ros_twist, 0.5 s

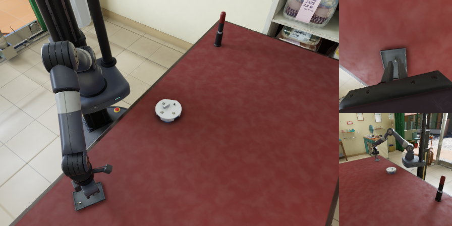R 582 -203 45, -1 0 -100, 100 0 -1, 14. Base. Camera 1037 -154 966, -52 34 -78, 54 84 0

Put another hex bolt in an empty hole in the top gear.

twist: {linear: {x: -0.002, y: -0.019, z: -0.045}, angular: {x: 0.00, y: 0.00, z: 0.02}}
gripper: {position: 0.014}
cmd_vel: {linear: {x: 0.000, y: 0.000}, angular: {z: 0.000}}
